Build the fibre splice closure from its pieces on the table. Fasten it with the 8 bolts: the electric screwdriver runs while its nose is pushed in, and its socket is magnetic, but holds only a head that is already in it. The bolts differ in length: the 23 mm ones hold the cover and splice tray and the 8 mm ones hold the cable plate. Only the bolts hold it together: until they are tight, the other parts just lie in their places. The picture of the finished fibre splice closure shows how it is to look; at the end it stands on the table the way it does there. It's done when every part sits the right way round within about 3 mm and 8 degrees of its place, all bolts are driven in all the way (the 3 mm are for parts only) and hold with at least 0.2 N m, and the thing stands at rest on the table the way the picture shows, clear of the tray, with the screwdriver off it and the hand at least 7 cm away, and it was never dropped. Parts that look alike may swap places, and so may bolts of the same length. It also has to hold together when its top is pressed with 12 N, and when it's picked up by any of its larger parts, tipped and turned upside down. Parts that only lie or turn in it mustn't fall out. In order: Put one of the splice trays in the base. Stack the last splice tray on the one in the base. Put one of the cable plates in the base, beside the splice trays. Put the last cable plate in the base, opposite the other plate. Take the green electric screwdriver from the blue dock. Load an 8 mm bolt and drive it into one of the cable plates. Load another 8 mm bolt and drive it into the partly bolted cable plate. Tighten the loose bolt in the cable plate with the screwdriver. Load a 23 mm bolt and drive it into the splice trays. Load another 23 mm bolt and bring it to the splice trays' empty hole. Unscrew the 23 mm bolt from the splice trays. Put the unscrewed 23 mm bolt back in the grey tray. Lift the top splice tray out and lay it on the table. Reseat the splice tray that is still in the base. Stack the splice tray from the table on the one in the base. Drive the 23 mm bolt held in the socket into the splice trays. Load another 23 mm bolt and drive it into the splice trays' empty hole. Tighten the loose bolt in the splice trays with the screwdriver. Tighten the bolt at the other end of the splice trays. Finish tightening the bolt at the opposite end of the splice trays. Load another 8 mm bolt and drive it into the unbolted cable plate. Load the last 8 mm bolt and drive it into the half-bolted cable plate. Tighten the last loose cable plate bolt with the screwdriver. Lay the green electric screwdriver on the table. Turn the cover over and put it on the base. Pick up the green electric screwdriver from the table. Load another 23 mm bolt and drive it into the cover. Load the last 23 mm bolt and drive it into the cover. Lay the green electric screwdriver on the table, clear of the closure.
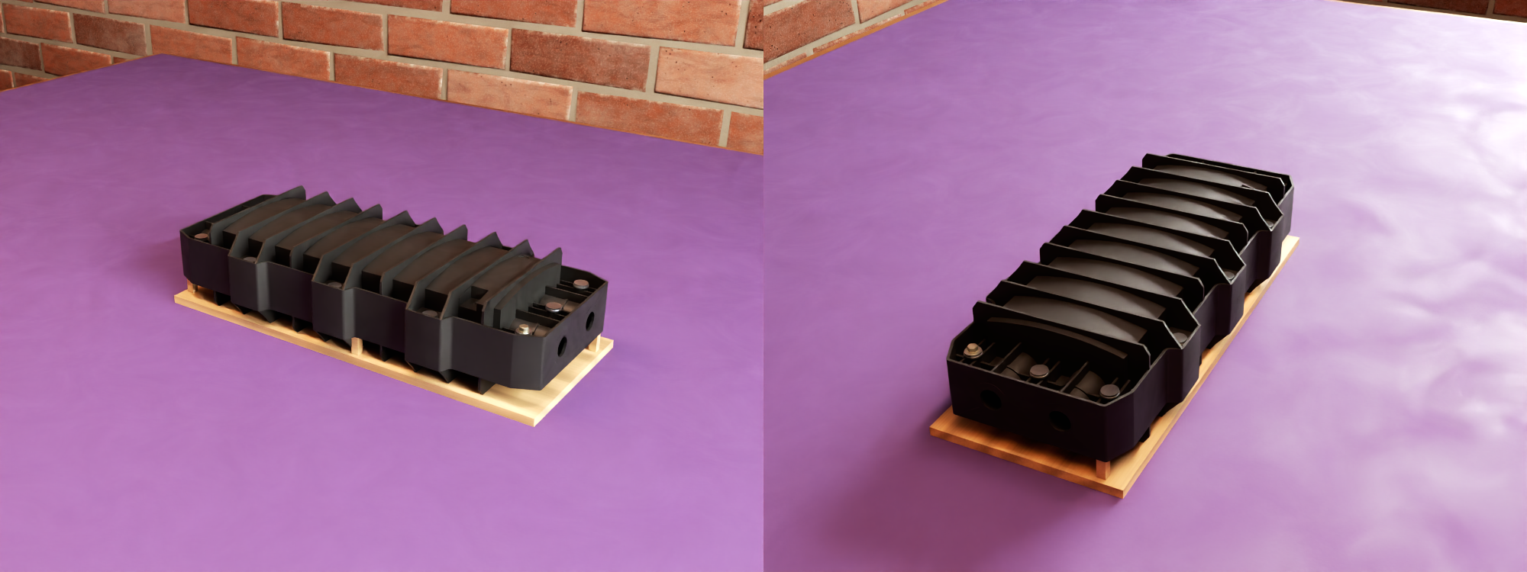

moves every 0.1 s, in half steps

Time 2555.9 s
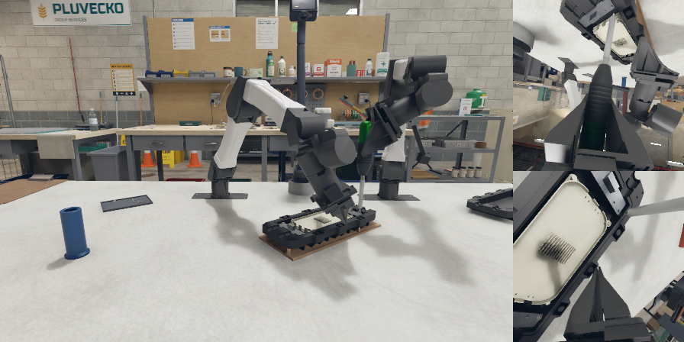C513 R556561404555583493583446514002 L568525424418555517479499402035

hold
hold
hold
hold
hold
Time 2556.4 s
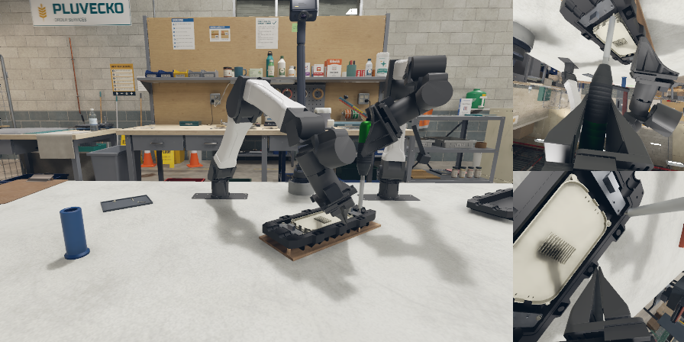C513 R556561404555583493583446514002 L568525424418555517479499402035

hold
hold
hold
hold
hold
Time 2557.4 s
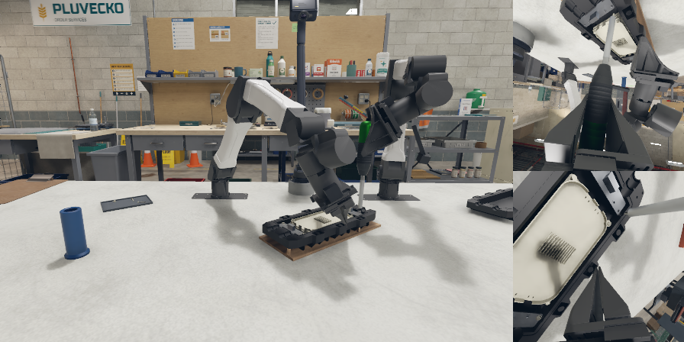C513 R556561404555583493583446514002 L568525424418555517479499402035

hold
hold
hold
hold
R472548511508502518500 L492464504496500508500
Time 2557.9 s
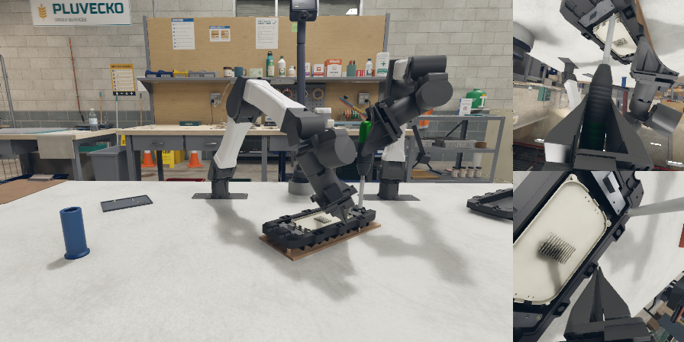C513 R556561404555583493583446514002 L568525424418555517479499402035

R478500510506504508505 L498472502506496502500
R484466508508508504500 L510472496512488492500
R488440512510512500510 L524472484514476482500
R496426522518522506500 L543470465509460472500
R499426534526536514509 L561468447501442464500
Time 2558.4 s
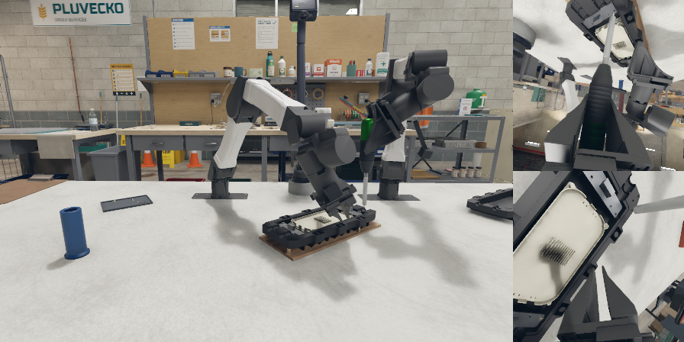C513 R555559405555583495583445509013 L571523423421559515485504401035

R513438542534556525500 L581480437501422458500
R521468556547572537507 L597494430503408454500
R529488579555586545500 L605494426499396456500
R530498591557596551500 L607490424495388462500
R526506590553602555500 L603488426493384468500
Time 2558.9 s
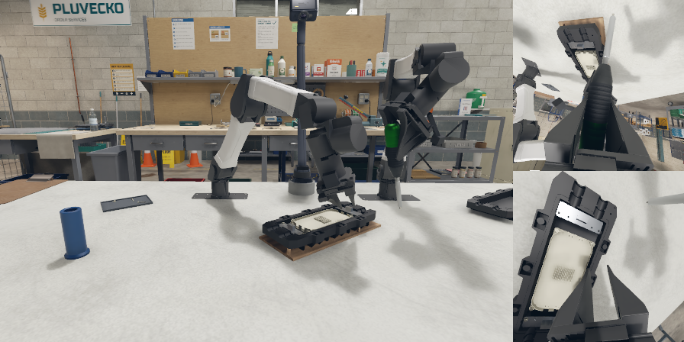C513 R561553415541591500587461470029 L586526414440579488533510406035

R520510588545602557500 L597484430488382476500
R519512574533594553500 L589482430484380482500
R519516562523582546500 L583478429480378488500
R511528552515564540500 L577474431474378494500
R499540544511544534500 L571472433468380499500
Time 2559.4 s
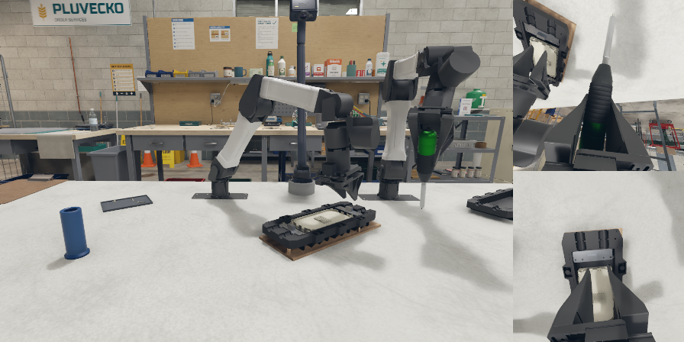C513 R567553430519598506570491429029 L601528406470587461582503443035

R498534526506526522500 L563470441464392501500
R504522508500514508500 L555468447464408503500
R502516500496506504500 L541466457466430503500
L531466465470454503500
L521466472
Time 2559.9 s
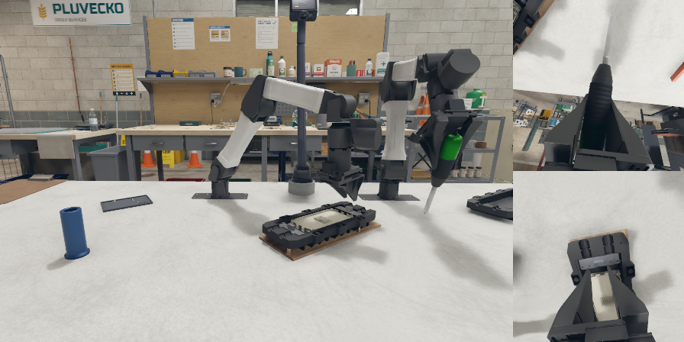C513 R568555433514599506564495423029 L609530402494585447599498487035

R504510496496502500500 L514464476
hold
hold
hold
hold
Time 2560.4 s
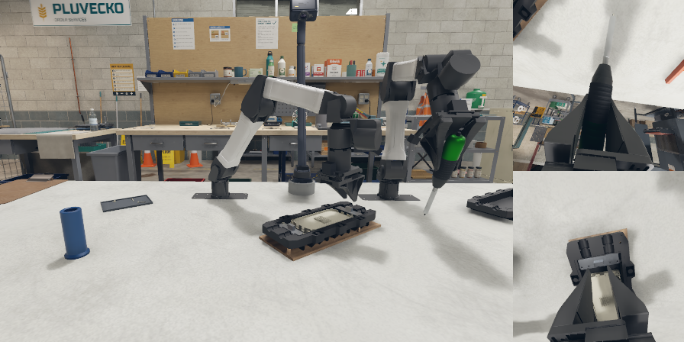C513 R568555433514599505564495423029 L609531401496584446600499492035

hold
hold
hold
hold
hold
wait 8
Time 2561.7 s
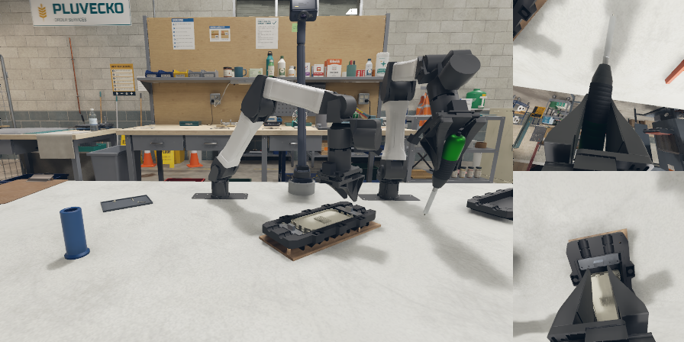C513 R568555433514599505564495423029 L609531401496584446600499492035

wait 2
R504514498498502500500
R506526494500502498500
R508538492502502498500
R506548492504502496500
R506554494
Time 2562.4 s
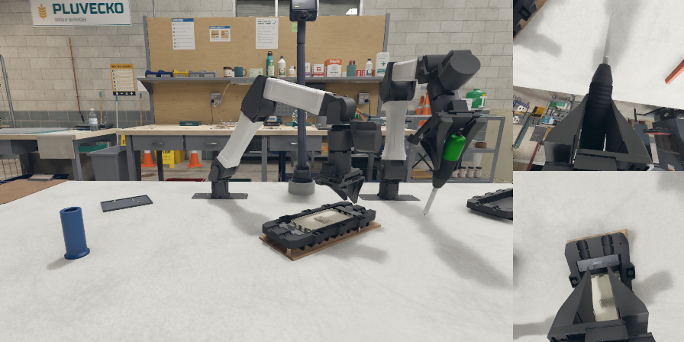C513 R568556433515599505563494423029 L609531401496584446600499492035

R502560498506502498500
R498556498506502500500
R498546498506502502500
R498540496
R498534498
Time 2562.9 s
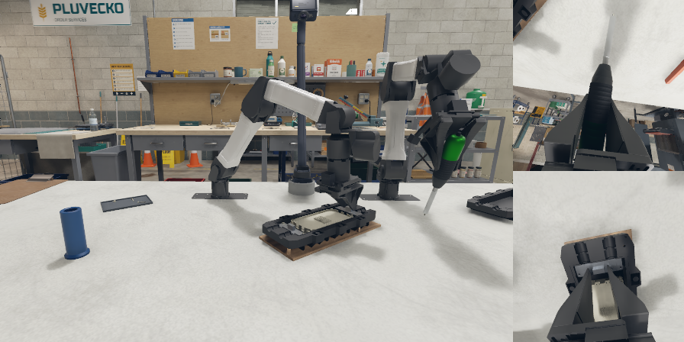C513 R568562433515599506563495423029 L609531401496584446600499492035

hold
hold
hold
hold
hold
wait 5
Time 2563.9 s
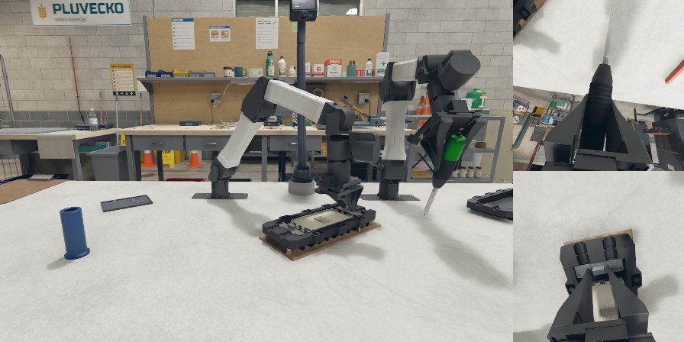C513 R568562433515599506563495422029 L609531401496584446600499492035

hold
hold
hold
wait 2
R498526498506502502495
hold
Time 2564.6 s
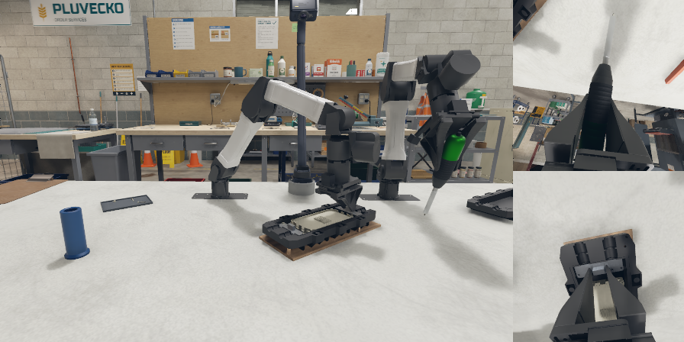C513 R568562433515599506563495422024 L609531401496584446600499492035

R498526498506502502495
hold
R498524498504502502495
hold
R498522500504500502495
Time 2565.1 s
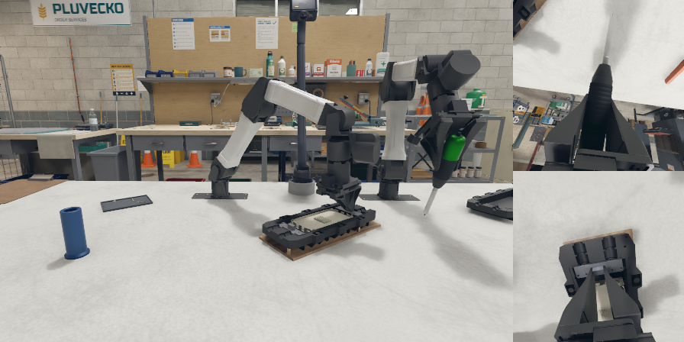C513 R568562433515599506563496422017 L609531401496584446600499492035

hold
R498522500504500502495
hold
hold
hold
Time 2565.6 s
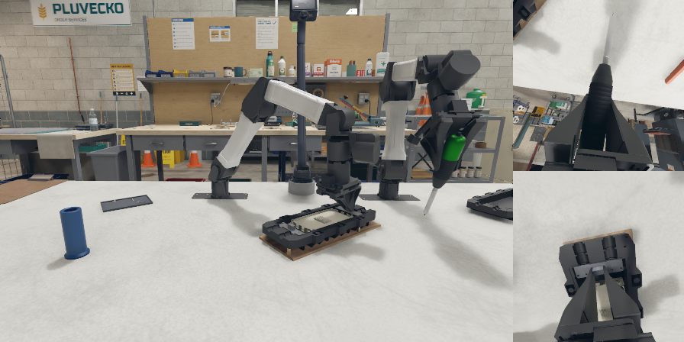C513 R568562433515599506563496422017 L609531401496584446600499492035

hold
hold
hold
hold
hold
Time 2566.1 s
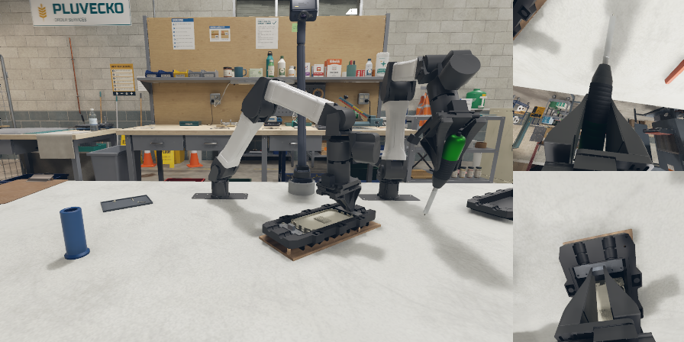C513 R568562433515599506563496422017 L609531401496584446600499492035

hold
hold
hold
hold
hold
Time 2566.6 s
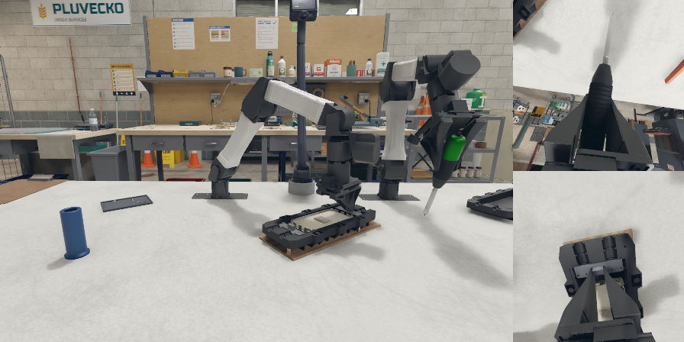C513 R568562433515599506563496422017 L609531401496584446600499492035

hold
hold
hold
hold
hold
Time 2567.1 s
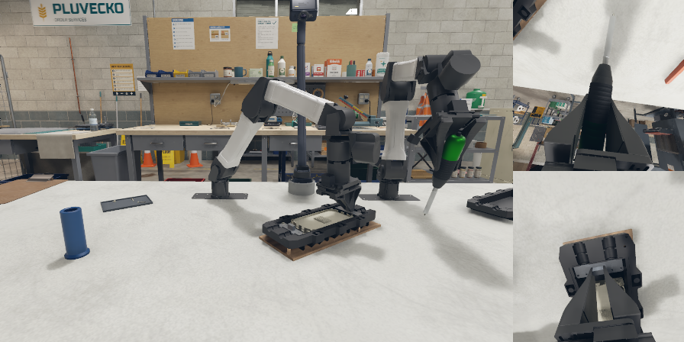C513 R568563433515599506563496422017 L609531401496584446600499492035

hold
hold
hold
hold
hold
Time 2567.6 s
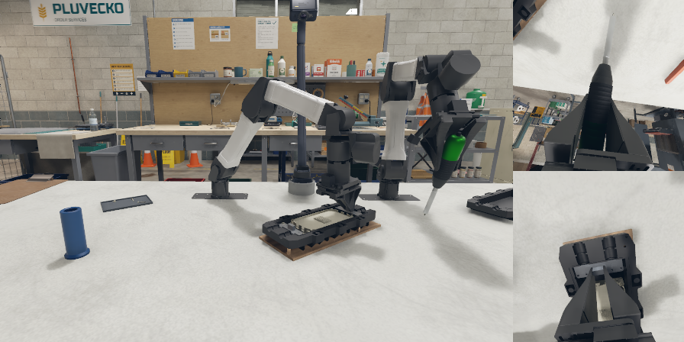C513 R568563433515599506563496422017 L609531402496584446600499492035

hold
hold
hold
hold
hold
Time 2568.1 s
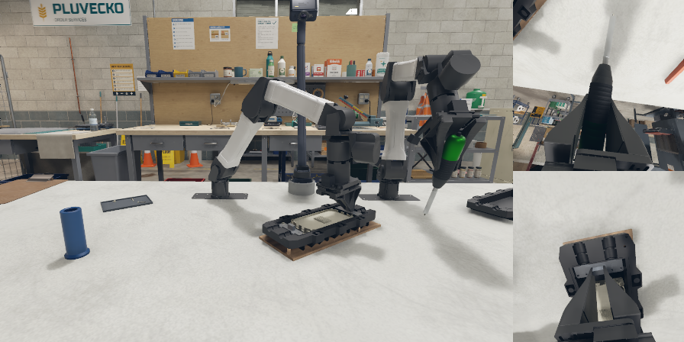C513 R568563433515599506563496422017 L609531402496584446600499492035

hold
hold
hold
hold
hold
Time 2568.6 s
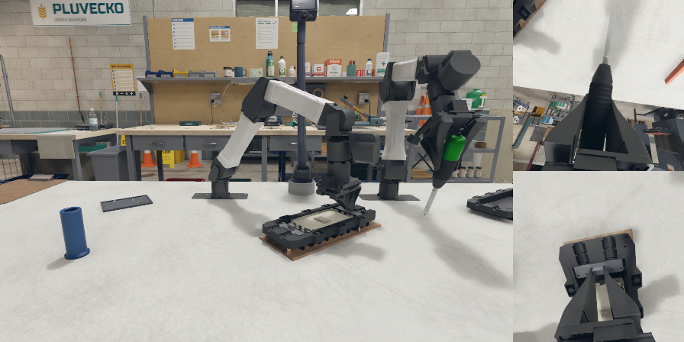C513 R568563433515599506563496422017 L609531402497584446600499492035

hold
hold
hold
hold
hold
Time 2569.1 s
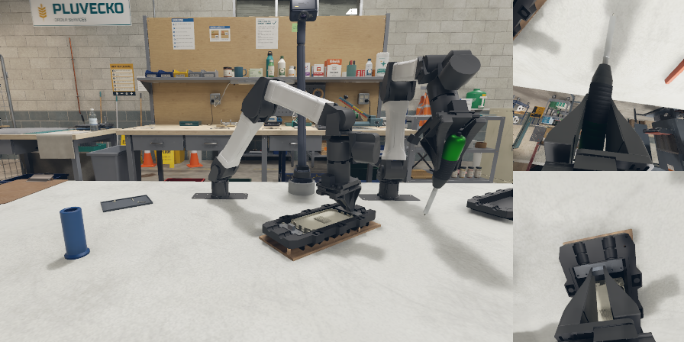C513 R568563433515599506563496422017 L609531402497584446600499492035

hold
hold
hold
hold
hold
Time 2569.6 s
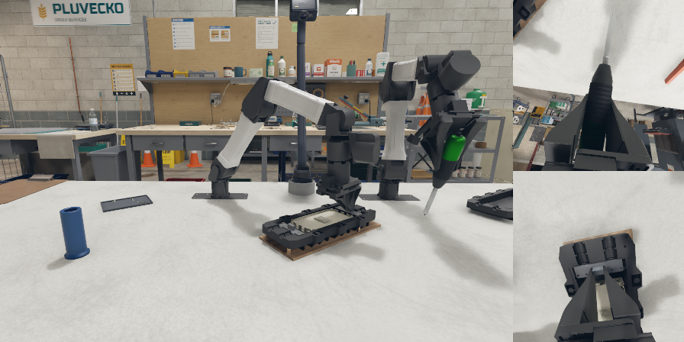C513 R568563433515599506563496422017 L609531402497584446600499492035

hold
hold
hold
hold
hold
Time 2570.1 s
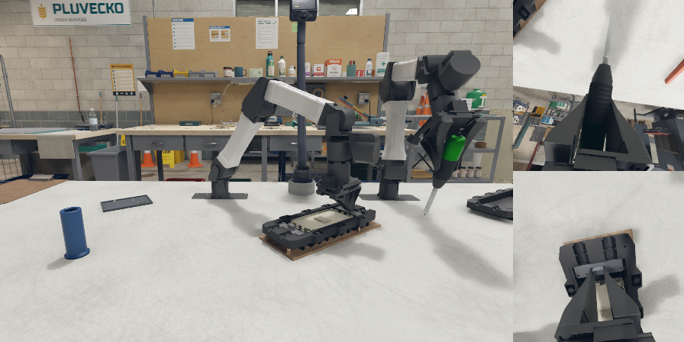C513 R568563433515599506563496422017 L609531402497584446600499492035

hold
hold
hold
hold
hold
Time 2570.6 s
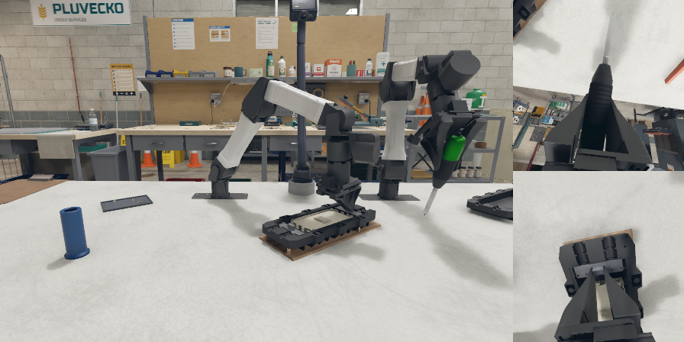C513 R568563433515599506563496422017 L609531402497584446600499492035

hold
hold
hold
hold
hold
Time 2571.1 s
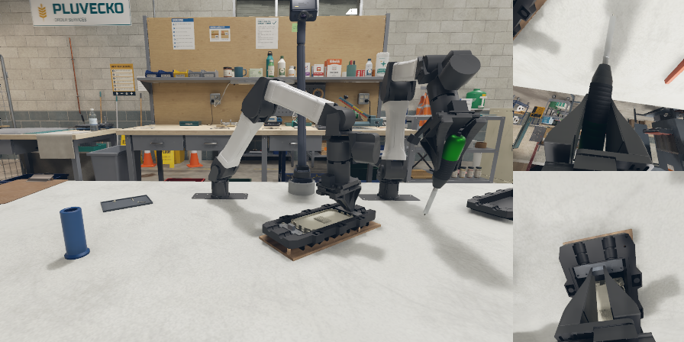C513 R568563433515599506563496422017 L609531402497584446600499492035

hold
hold
hold
hold
hold
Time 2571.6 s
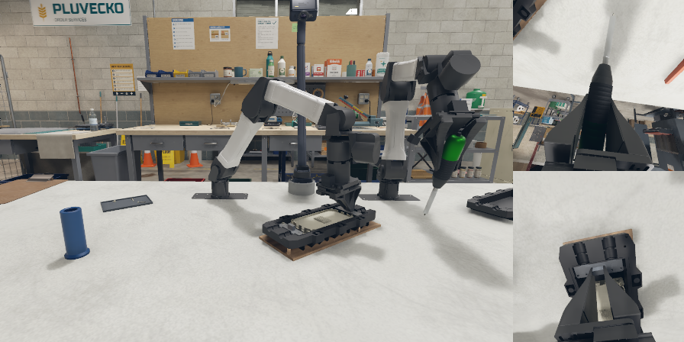C513 R568563433515599506563496422017 L609531402497584446600499492035

hold
hold
hold
hold
hold
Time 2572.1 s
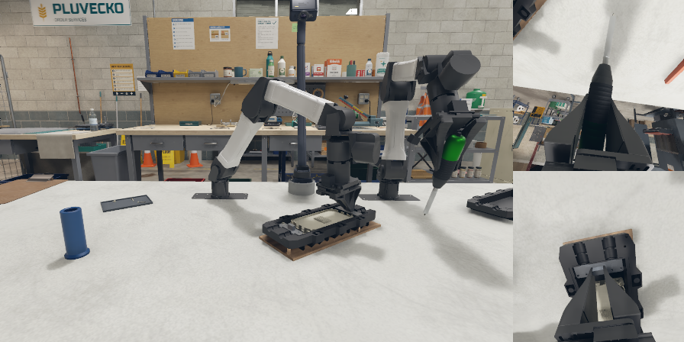C513 R568563433515599507563496422017 L609531402497584446600499492035

R500514498502500500500
R502486496498500496500
R506464494494500492500
R506462494
hold
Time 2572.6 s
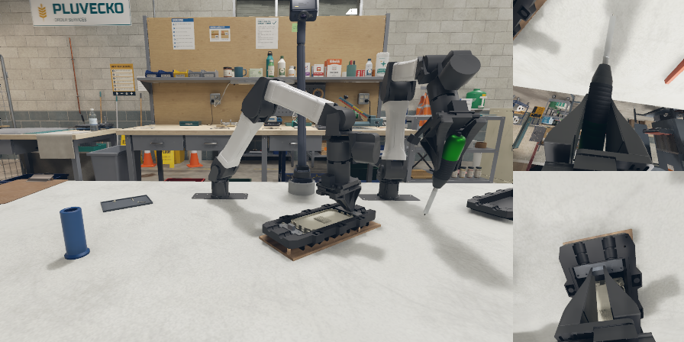C513 R568562433515599506563495422017 L609531402497584446600499492035

hold
hold
hold
hold
hold
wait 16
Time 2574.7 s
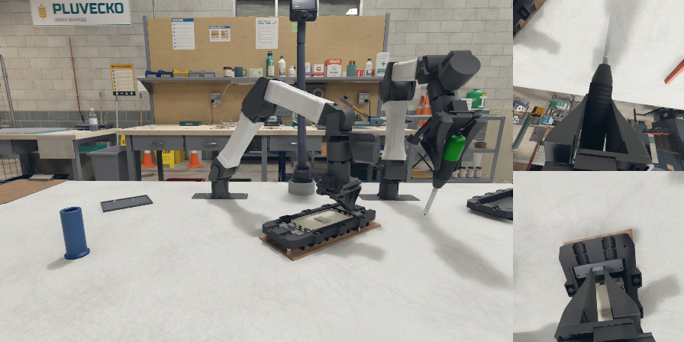C513 R568562433515599506563495422017 L610531402497584446600499492035

hold
R506476488492500494500
R510490478488500496500
R508494482490500496500
R506494490494500498500
R504492494498500498500
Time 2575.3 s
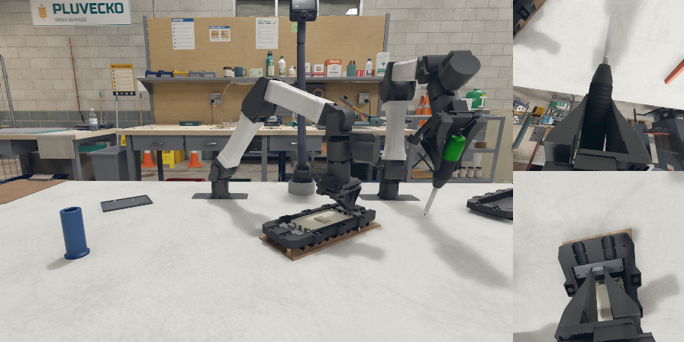C513 R568562433515599506563495422017 L610531402497584446600499492035

hold
hold
hold
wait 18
R508492492496500496500
R514492488494500494500
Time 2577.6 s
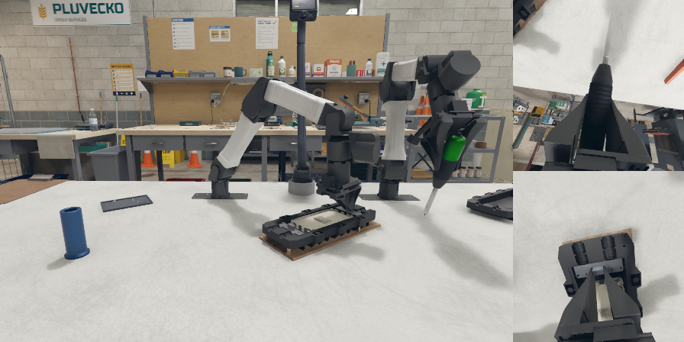C513 R568562433515599506563495422017 L610531402497584446600499492035

hold
R508494492498500496500
R506494494498500498500
hold
R506494496
hold
hold
R504494494
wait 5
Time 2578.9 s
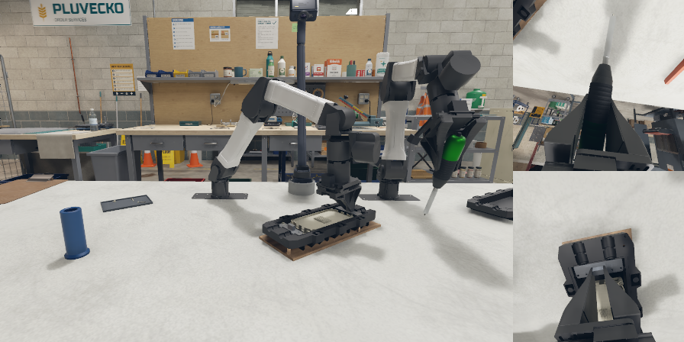C513 R568562433515599506563495422017 L610531402497584446600499492035

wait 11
R506494494498502498500
R506494494500506498500
R506494496
R504494496500504498500
R504494496498500498500
hold
hold
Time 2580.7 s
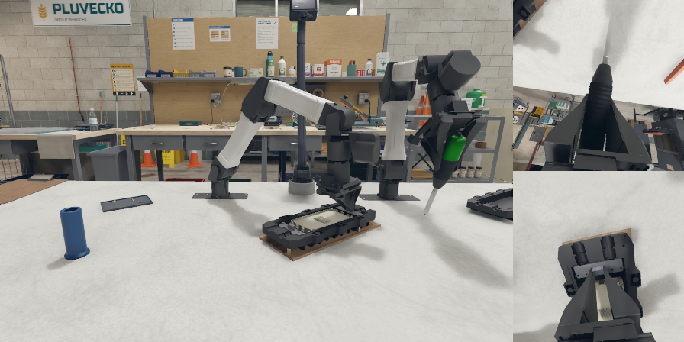C513 R568562433515599506562495422017 L610531402497584446600499492035

hold
hold
hold
hold
hold
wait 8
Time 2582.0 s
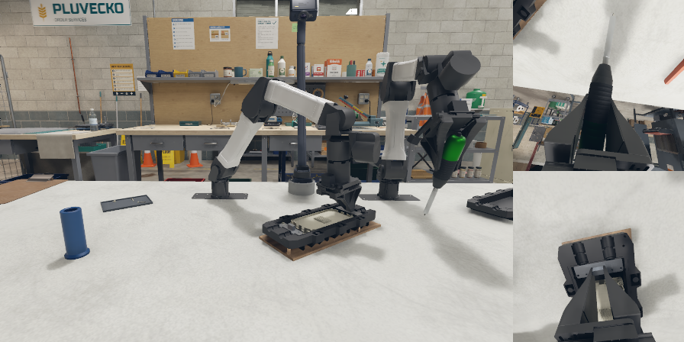C513 R568562433515599506563495422017 L610531402497584446600499492035

hold
hold
hold
hold
hold
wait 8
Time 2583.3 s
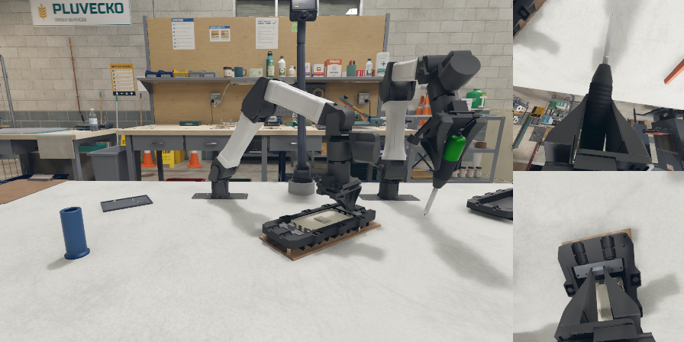C513 R568562433515599506563495422017 L610531402497584446600499492035

hold
hold
hold
hold
hold
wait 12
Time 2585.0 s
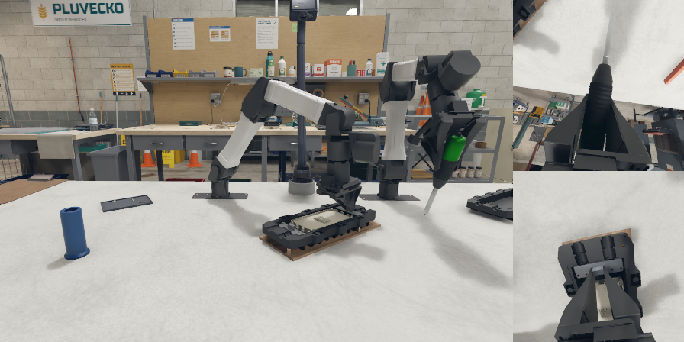C513 R568562433515599506563495422017 L610531402497584446600499492035

hold
hold
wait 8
R502506498500500500500
R500520500502500504500
R500524500504500506500
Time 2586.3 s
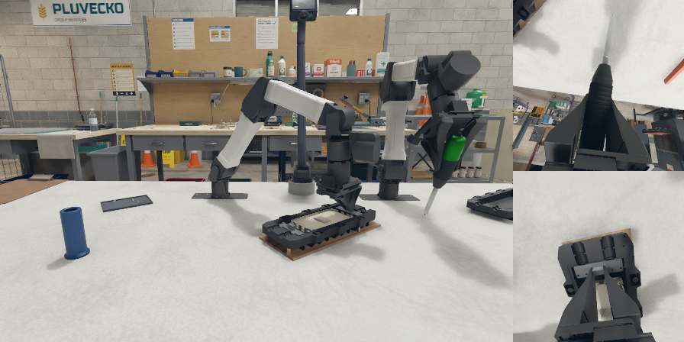C513 R568562433515599506563495422017 L610531402497584446600499492035

R498526498
hold
hold
hold
hold
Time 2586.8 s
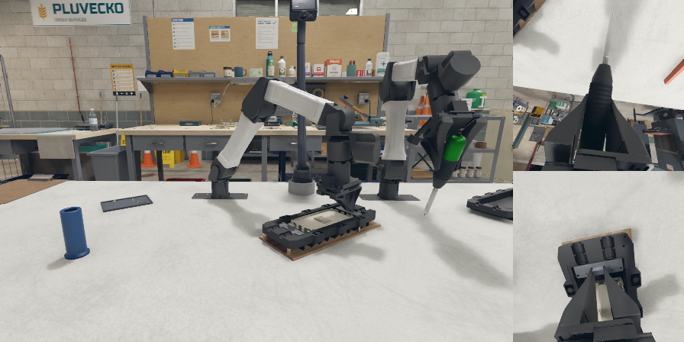C513 R568563433514599506563496422017 L610531402497584446600499492035

hold
hold
hold
hold
hold
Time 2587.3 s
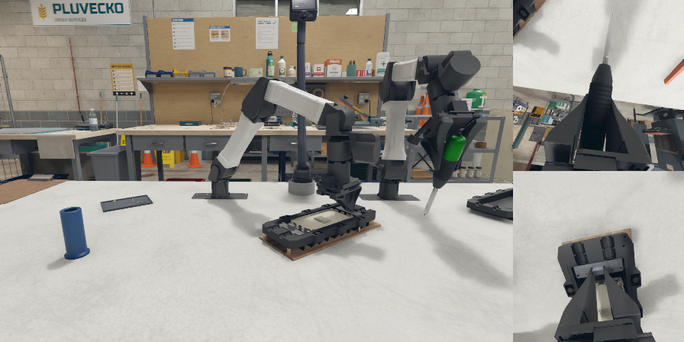C513 R568563433514599506563496422017 L610531402497584446600499492035

hold
hold
hold
hold
hold
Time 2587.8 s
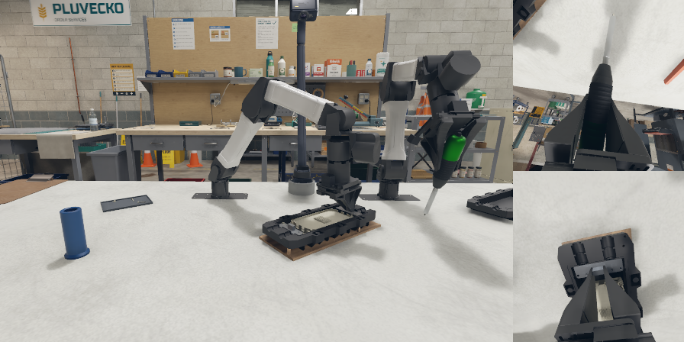C513 R568563433514599506563496422017 L610531402497584446600499492035

hold
hold
hold
hold
hold
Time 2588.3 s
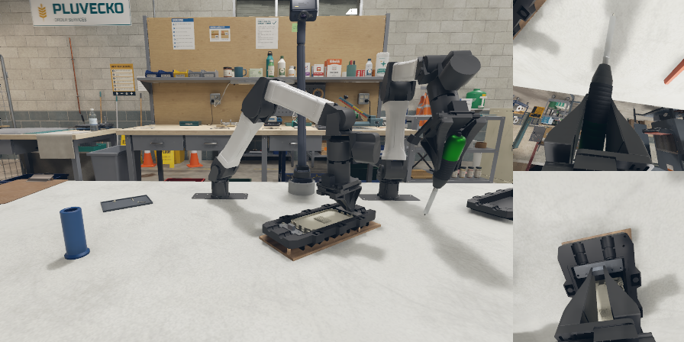C513 R568563433514599506563496422017 L610531402497584446600499492035

hold
hold
hold
hold
R500518498502500504500
